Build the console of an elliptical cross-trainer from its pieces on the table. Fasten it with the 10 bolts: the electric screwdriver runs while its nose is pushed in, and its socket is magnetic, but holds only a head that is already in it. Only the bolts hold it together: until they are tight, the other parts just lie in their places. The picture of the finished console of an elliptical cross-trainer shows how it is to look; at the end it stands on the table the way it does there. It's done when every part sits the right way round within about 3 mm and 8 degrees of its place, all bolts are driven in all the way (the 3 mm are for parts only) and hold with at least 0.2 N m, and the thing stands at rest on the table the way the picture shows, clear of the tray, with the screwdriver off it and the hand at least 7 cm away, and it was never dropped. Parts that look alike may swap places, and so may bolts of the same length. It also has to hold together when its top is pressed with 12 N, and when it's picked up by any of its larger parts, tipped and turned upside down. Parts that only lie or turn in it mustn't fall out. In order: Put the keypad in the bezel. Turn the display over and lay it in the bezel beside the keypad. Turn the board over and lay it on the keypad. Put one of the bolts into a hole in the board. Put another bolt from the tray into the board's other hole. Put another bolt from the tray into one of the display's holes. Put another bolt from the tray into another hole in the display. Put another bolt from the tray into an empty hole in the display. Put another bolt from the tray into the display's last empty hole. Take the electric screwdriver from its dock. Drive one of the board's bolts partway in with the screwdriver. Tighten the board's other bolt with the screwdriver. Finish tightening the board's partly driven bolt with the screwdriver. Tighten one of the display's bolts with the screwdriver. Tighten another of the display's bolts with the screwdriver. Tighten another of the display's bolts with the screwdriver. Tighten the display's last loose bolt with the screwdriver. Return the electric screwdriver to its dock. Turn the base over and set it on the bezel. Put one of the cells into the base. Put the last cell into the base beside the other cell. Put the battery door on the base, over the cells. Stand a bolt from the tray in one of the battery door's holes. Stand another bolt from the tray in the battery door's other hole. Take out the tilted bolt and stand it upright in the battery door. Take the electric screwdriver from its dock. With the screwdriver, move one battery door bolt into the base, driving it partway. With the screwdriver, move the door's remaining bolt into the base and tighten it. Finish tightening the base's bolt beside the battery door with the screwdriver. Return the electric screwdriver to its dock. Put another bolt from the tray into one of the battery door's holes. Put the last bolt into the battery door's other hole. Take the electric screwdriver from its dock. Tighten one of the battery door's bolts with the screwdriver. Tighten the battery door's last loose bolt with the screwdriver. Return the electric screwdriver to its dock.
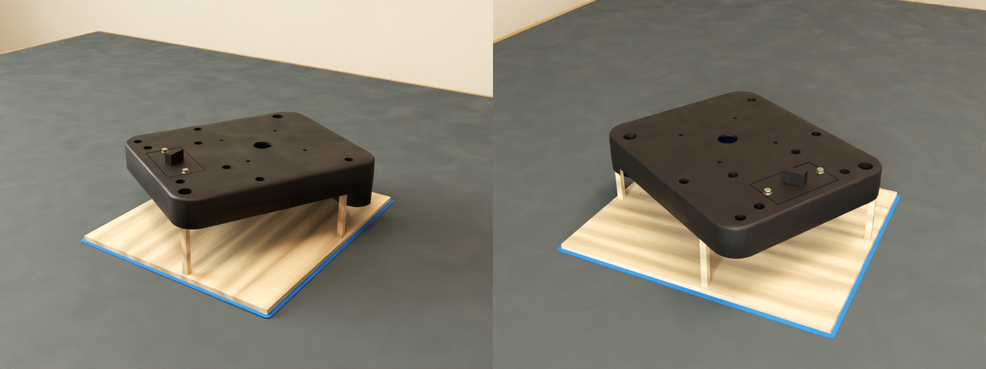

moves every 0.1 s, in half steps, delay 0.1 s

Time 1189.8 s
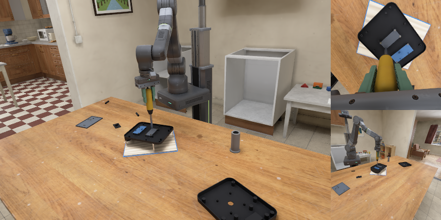C523 R473605518499600503412501452034e504499589

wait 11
R500502502
R500506502
R500506502
R500506502
R500506502
R502506502
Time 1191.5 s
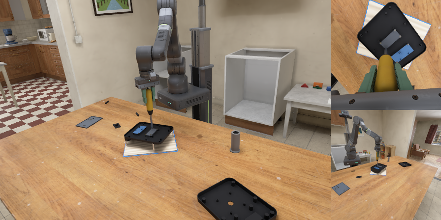C523 R473606518499600503412501452034e504499589

R502506502
R500506502
R500508502
hold
hold
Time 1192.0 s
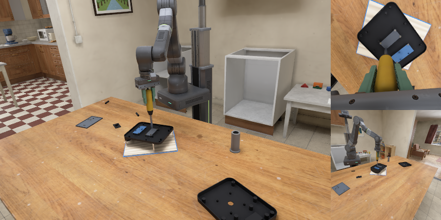C523 R473606518499600503412501452034e504499589

hold
hold
R500508502
hold
hold
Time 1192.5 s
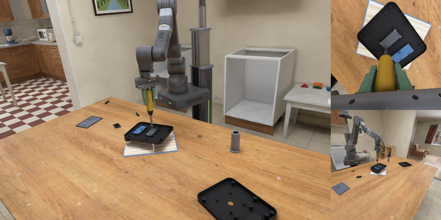C523 R473606518499600503412501452034e504499589

hold
hold
hold
hold
hold
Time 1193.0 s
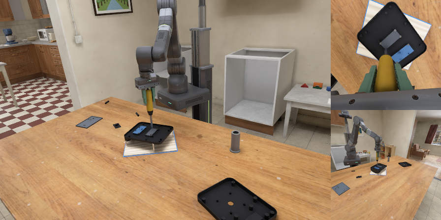C523 R473606518499600503412501452034e504499588

R500508502
hold
hold
hold
hold
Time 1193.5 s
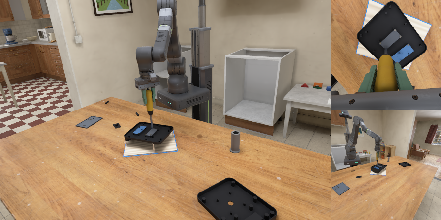C523 R473607518499600503412501452034e504499588

hold
hold
hold
hold
hold
